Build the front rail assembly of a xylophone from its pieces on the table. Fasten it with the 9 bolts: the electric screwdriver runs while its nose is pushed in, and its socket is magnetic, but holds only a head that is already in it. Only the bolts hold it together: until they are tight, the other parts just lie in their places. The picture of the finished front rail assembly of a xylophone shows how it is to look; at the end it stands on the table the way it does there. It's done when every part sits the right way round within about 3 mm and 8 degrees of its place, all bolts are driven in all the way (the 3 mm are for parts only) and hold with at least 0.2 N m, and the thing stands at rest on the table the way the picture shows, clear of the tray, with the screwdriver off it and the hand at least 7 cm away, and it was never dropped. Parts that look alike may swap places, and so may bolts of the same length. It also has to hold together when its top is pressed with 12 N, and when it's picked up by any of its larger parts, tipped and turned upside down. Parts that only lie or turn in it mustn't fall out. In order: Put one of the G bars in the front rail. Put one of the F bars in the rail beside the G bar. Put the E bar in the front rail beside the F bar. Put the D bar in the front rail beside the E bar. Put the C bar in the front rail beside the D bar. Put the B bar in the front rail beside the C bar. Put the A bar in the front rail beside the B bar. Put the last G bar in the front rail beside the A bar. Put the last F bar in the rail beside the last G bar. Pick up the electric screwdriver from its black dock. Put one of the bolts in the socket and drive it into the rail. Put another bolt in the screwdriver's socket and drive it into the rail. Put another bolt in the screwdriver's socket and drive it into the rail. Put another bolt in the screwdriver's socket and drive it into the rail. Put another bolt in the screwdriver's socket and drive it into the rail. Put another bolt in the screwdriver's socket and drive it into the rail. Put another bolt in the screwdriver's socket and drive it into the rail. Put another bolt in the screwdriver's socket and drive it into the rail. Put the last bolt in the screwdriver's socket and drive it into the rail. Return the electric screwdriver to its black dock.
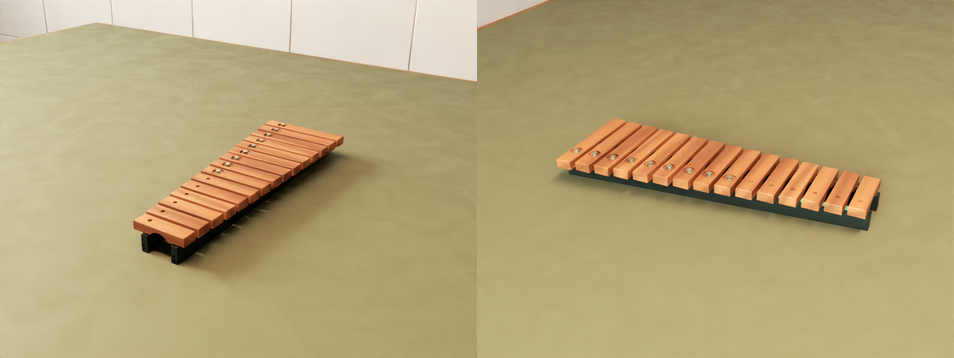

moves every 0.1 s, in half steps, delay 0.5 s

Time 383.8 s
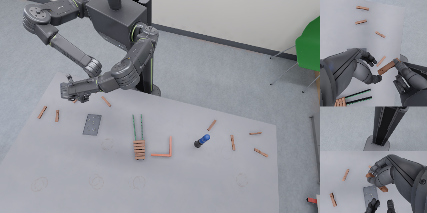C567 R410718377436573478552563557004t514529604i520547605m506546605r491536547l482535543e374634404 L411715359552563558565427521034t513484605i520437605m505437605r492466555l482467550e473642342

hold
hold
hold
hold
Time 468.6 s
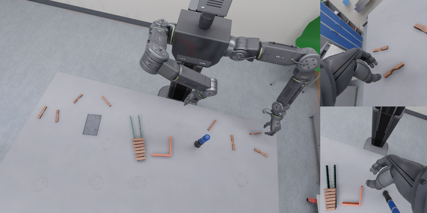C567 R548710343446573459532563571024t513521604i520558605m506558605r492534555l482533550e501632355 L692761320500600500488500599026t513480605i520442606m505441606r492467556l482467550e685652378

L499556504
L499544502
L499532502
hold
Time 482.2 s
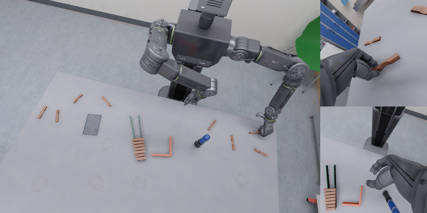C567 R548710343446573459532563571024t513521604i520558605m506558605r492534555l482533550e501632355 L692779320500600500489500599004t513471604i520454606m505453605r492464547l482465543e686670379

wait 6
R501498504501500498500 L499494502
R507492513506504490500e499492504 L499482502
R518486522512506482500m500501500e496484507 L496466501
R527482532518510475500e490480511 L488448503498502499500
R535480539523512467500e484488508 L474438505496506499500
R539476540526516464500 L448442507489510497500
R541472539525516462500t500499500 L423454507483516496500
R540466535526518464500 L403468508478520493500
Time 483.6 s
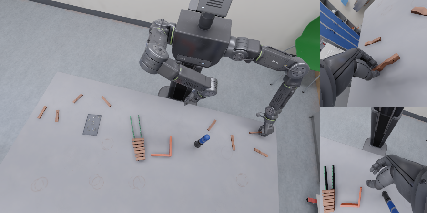C567 R549710344447576461534561572024t513521604i520558605m506558605r492534555l482533550e501632355 L692778320500600500489500599004t513471604i520454606m505453605r492464547l482465543e686669379

R539462531526518464500 L395476508476522494500
R539458529526518464500 L391480509474522494500
R538456527524520463500i500501500 L390480507474522494500
R538454527524520465500 L390482507473524492500
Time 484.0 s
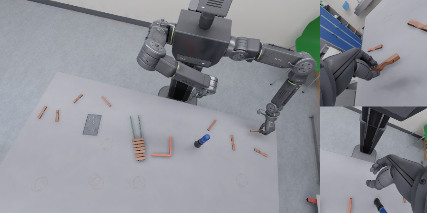C567 R555707350458587473547546575025t513521604i520558605m506559605r492534555l482533550e498629357 L688769321501600497492503600004t513471604i520454606m505453605r492464547l482465543e686659378

R537450524524522465500 L392484507473524492500
R534448518525522467500 L396484506473524492500
R533446514525524467500m500501500 L396482504474522494500
R531446509525524467500 L394484505474522494500
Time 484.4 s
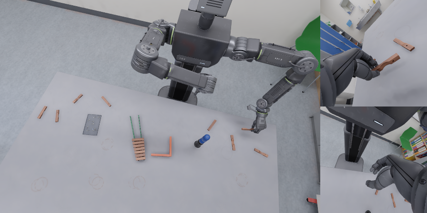C567 R563701356476597491562523575026t513520604i520558605m506559605r492534555l482533550e492633356 L672764321504598483504517598004t513471604i520454606m505453605r492464547l482465543e685657377

R531444507525526467500 L394484505474522494500
R528446503525526467500 L394484506473524492500
R525446502523528469500t500499500 L394484506473524492500
R522448498524528471500 L392482507473524492500t501485495
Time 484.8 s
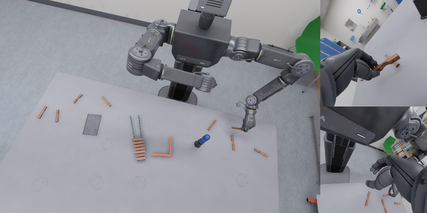C567 R571692360498600508575496566026t513520604i520559605m506559605r492534555l482533550e486638356 L651761321505594466521533592004t513471604i520454606m505453605r492464547l482465543e686662378

R519448495524528471500 L394482506473524492500e484570502
R515450488524530471500 L394482506474524494500
R514450482524530473500i500501500 L396484506476524494500
R511452477524532473500 L394484506476522494500
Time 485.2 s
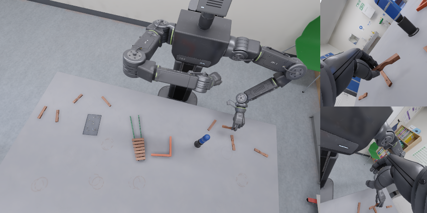C567 R577682361519596521581472552027t513520604i520559605m506560605r492534555l482533550e481643357 L633758321504587451534545583004t513471604i520454606m505453605r492464547l482465543e685672379

R506456476525532475500 L394484506473522492500
R501462473523534476500 L392484507473524492500
R496466470525534477500m499501500 L395484508473524492500t502485495
R492470467524534479500 L395484508473524492500
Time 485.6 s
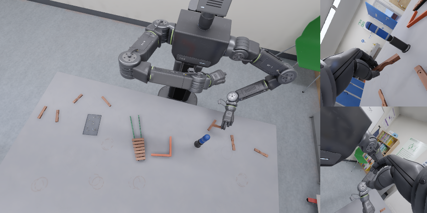C567 R581673360539587529582453533028t513519604i520559605m506560605r492534555l482533550e476647358 L615755321500578438547555569004t512471604i520454606m505453605r492464547l482465543e683684380

R489476464526534481500 L397484508473524492500
R486480462524534481500 L396482506476524494500
R483486459524536481500t500499500 L396484506476524494500
R478492456525536483500 L396486506476524494500
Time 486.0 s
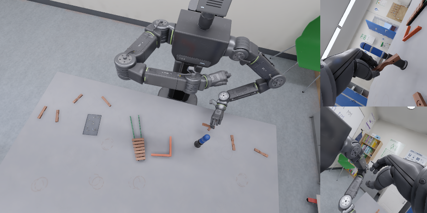C567 R583665355557576532578438509028t513519604i520560605m506560605r492534555l482533550e472651359 L596752322495568427558561553004t512471604i520454606m505453605r492464547l482465543e677698381

R474498455527536485500 L398486505473524492500e442546476
R472504454528536487500 L399486507475524492500
R470510454528536489500i500501500 L399486507475524492500
R466518455526536489500 L398484505475524492500
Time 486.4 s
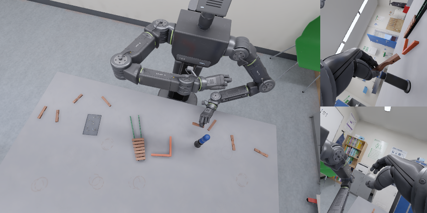C567 R582660348571564529570430484029t513519604i520560605m505560605r492534555l482533550e467656362 L578749322487557419567565535004t512471604i520454606m505453605r492464547l482465543e670709380

R462526456527536491500 L400482505475524492500i499508498
R460536457529536493500 L404482504476522494500
R458544457530536494500t500499500m500501500 L417486505480520495500
R455552460530536494500 L445492504486514495500i498507497
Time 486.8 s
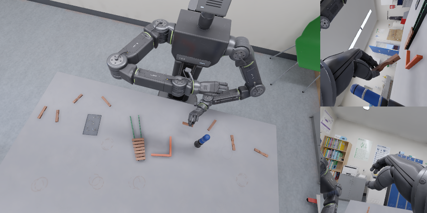C567 R578660339582553522558429459029t513518604i520560605m505561605r492534555l482533550e462660365 L560746323478544413574566515004t512471604i520454606m505453605r492464547l482465543e660718376

R451556463530534496500 L474496503
R450564465531534498500
R446568468531534498500
R446576473531534500500
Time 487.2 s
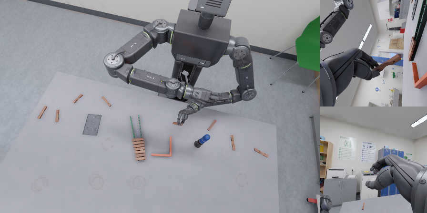C567 R572665331588546513543436436030t513518604i520561605m505561605r492534555l482533550e457664370 L543743323468532411577563495004t512471605i522455606m505453605r492464547l482465543e649724372

R445580479533532500500
R442586484533532502500e479512530 Lt503485495
R440590491534532504500t500499500i500501500
R437596496534530506500
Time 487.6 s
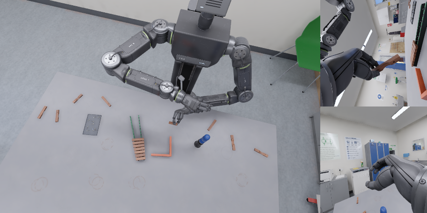C567 R563675323590543502526448418031t513517604i520561605m505561605r492534555l482533550e452668374 L537742323465529411578561489004t512471605i522455606m505453605r492464547l482465543e644725370

R436602500536530505500
R436604506536528505500
R437604512537528507500m500501500
R437606518537526509500e487506528
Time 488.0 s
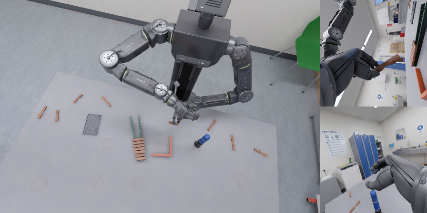C567 R553689319590543493509466406031t513517604i520561605m505561605r492534555l482533550e448672380 L537742323465529411578561489004t513471605i522455606m505453605r492464547l482465543e644725370

R436610525537526509500
R437612529537524509500e489504523
R436614531537524509500
R439610534537522509500
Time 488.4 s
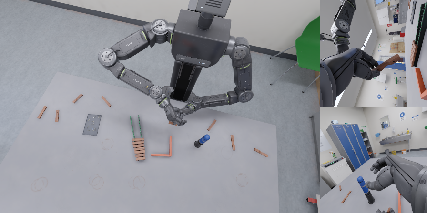C567 R542707319587547487492487401032t513517604i520562605m505561605r492534555l482533550e445675386 L537742323465529411578561489004t513471605i522455606m505453605r492464547l482465543e644725370

R443602537535520509500 Li497507497
R455584534531516507500e498502507 Lt503485494
R468562529522512507500
R484536517 Li498508497
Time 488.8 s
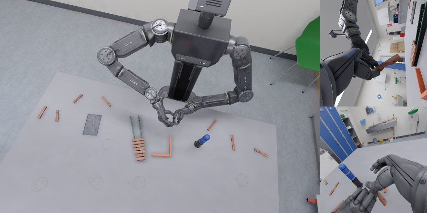C567 R531726322583554486478508403033t513517604i520562605m505562605r492534555l482533550e442677392 L537742323465529411578561489004t513471605i522455606m505453605r492464547l482465543e644725370

hold
R500502502502500501500
R500498502
hold
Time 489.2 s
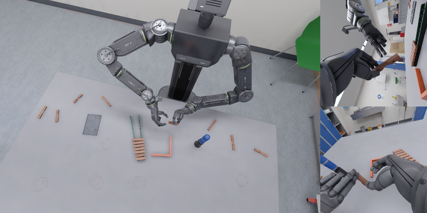C567 R521743328579560488466526410033t513517604i520562605m505562605r492534555l482533550e441678395 L537742323465529411578561489004t513470604i521454606m505453605r492464547l482465543e644725370

hold
hold
hold
R502500501 Li497508497
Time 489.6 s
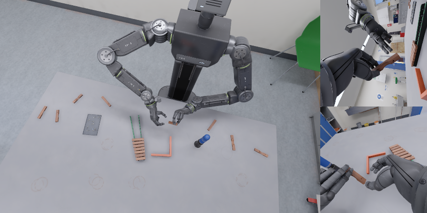C567 R519747329578562489464529411033t513517604i520562605m505562605r492534555l482533550e441679395 L537742323465529411578561489004t513470604i522454606m505453605r492464547l482465543e644725370

hold
hold
Lt502486495
Li497509497
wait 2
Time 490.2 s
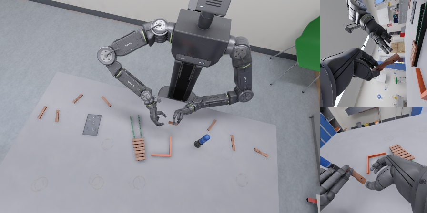C567 R519747330578562489464529411033t513517604i520562605m505562605r492534555l482533550e441678395 L537742323465529411578561489004t513470604i522454606m505453605r492464547l482465543e644725370

hold
hold
hold
hold
hold
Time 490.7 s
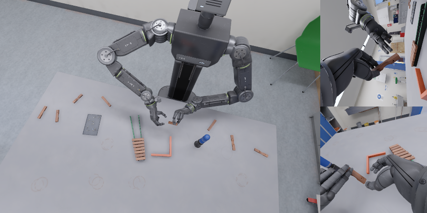C567 R519747329578562489464529411033t513517604i520562605m505562605r492534555l482533550e441678395 L537742323465529411578561489004t513470604i521454606m505453605r492464547l482465543e644725370

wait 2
R508504500499496496500
R522516498499492490500
R536526497500488485500
R542530495501488487500
R540528496499492490500
R534522497 Lt501486495
R525516500
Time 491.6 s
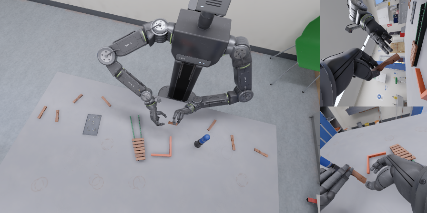C567 R520747329578562489465529411033t513517604i520562605m505562605r492534555l482533550e441678395 L537742323465529411578561489004t513470604i521454606m505453605r492464547l482465543e644725370

R515508500
Lt502486495
hold
hold
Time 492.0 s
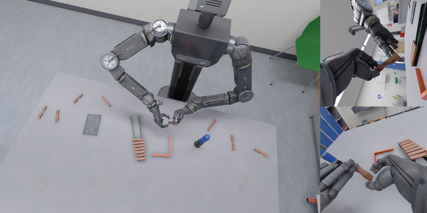C567 R526752329583556495473532409033t513517604i520562605m505562605r492534555l482533550e444684392 L537742323465529411578561489004t513470604i521454606m505453605r492464547l482465543e644725370

Rt500503500i500497500m500497500
Rt500502500i500499500m500499500
Rt501507499i500497499m500497499r500500499
Rt501512498i500494499m500494499r500500497l501500498
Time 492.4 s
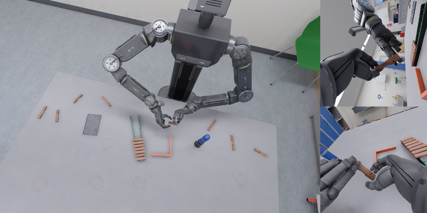C567 R529754328584555495474532409033t513517604i520562605m505562605r492534555l482533550e446687391 L537742323465529411578561489004t513471604i521454606m505453605r492464547l482465543e644725370

Rt501514497i500493499m500493498
hold
Rt500504499i500497500m500497499r500500498l501500498 Lm499507496
Rt500506498i499495499m500496499r500500498
Rr500500498l500500498
Rt500508498i499495499m500495499r500500498l500500498
Rr500500498 Lm500506497
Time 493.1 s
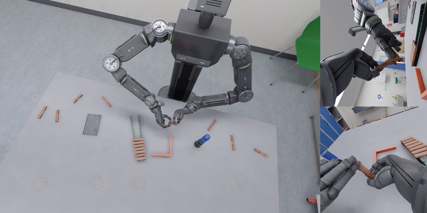C567 R529754328584555495474532409016t514528603i520556604m505556604r492534553l482533548e446687391 L537742323465529411578561489004t513471604i521454606m505453605r492464547l482465543e644725370

Rt501508498i500495499r500500498l500501498
Rt501509498i500494499m500495499r500501498
Rt501510497
Rm500494499l500501499
Rt501511496i499493498m500494498r500501499 Lm500507497
hold
Rm500494498
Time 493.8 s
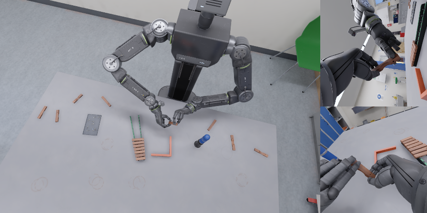C567 R529754328584555495474532409012t513529603i520554605m505554604r492534549l482533544e446687391 L537742323465529411578561489004t512471604i521455606m505453605r492464547l482465543e644725370

Rr499501499l500501500
hold
hold
hold
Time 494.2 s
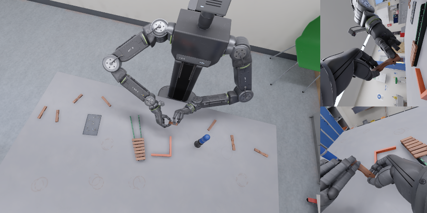C567 R529754328584555495474532409012t513529603i520553605m505554605r492535548l482534543e446687391 L537742323465529411578561489004t512471604i521455606m505453605r492464547l482465543e644725370

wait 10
Rt502511496 Lm499507496
hold
Lt503486495
hold
hold
hold
hold
hold
Rt501511497m499493497
hold
hold
Rm500494498 Lm499507497
Ri499494498
hold
Lt502488496i498508497m500506497
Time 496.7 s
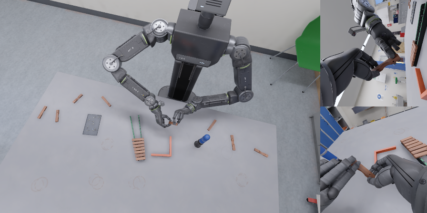C567 R529754328584555495474532409012t514529603i520553605m506554605r491536547l482535543e446687391 L537742323465529411578561489004t513471604i521455606m505453605r492464547l482465543e644725370

Lt501495499i499503499m500502499
Lt500501500i500499500m500499500
Lt500501500
Rt501512496 Lt500501500i500498500m500498500
Lt500502500i500498500m500498500
Lt500503500i500497500m500497500
hold
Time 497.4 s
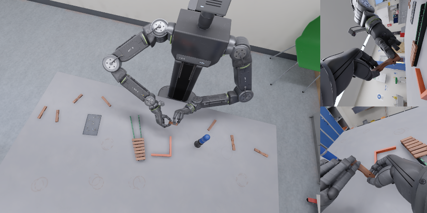C567 R529754328584555495474532409012t514528604i520553605m505553605r491536547l482535543e446687391 L537742323465529411578561489005t512471604i521455606m505453605r492464547l482465543e644725370

Lt501500500i500495500m500498500r500501504l500501503
Lt501498500r500501503
Li499497499m501499500r500502506l500502505
Lt500505500i499494499m501493500r500500503l500501502
L500500502r500500503
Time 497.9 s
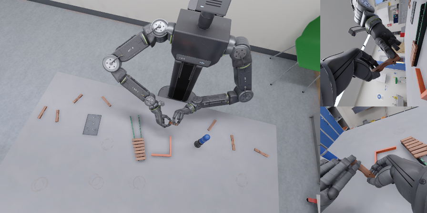C567 R529754328584555495474532409012t514528604i520553605m505553605r491536547l482535543e446687391 L537742323465529411578561489010t512474605i521452606m505450606r492464547l482465543e644725370

Li500495500r500500502l500500501
Lr500501503l501500503
hold
L501498504
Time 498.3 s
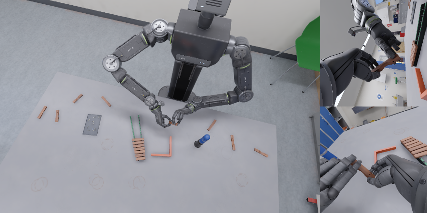C567 R529754328584555495474532409012t514528604i520553605m505553605r491536547l482535543e446687391 L537742323465529411578561489014t513474605i521448606m505448606r492465550l482466545e644725370

L506494517
L513490534e517500508
L518486547
L521484550
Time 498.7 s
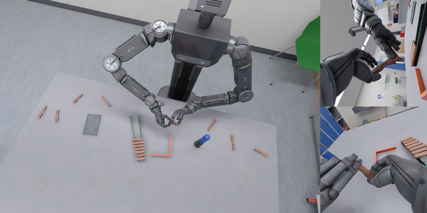C567 R529754328584555495474532409012t514528604i520553605m505553605r491536547l482536543e446687391 L537742323465529411578561489025t512479605i520442605m506442606r492466554l482467548e644725370

R491492498499498504500 L516486539
R478482493499496511500 L510492522
R460454490499496519500e487418481
R445424485499494527500
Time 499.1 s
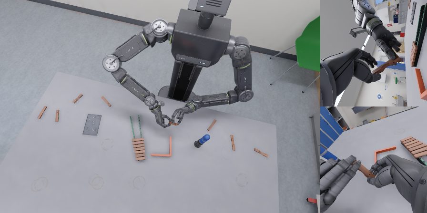C567 R529754328584555495474532409012t514528604i520553605m505553605r491536547l482535543e446688391 L538742325465529411578561489025t513480605i520442605m506442606r492466556l482467550e645725371

R431404482497492536500
R423398481498490542500e487358499
R418410480497490544500i499495499 Le499504496
R418428478497490546500e498402515
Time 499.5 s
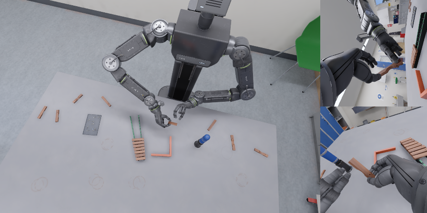C567 R528753328582556495474531409012t514528604i520553605m505553605r491536547l482535543e445685390 L541740332465529411578561489025t513480605i520442605m506442606r492466556l482467550e648725373

R418456480497490546500e500438515
R418478480497490546500i500494498e498466515
R419508482497490546500e495502512
R417538482497490546500e491536506 Le498498500
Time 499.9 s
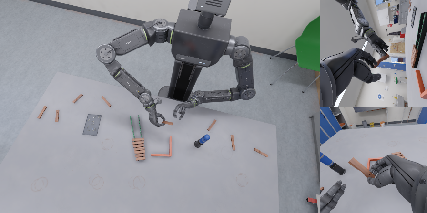C567 R516739325571571497472524407012t514528604i520553605m505553605r491536547l482536543e442664388 L541740332465529411578561489025t513480605i520442605m506442606r492466556l482467550e648724374

R421566483497490544500e492562502
R425588482496490542500e499572494
R428602483498492540500 Le500500498
R430608485497492538500e512564476
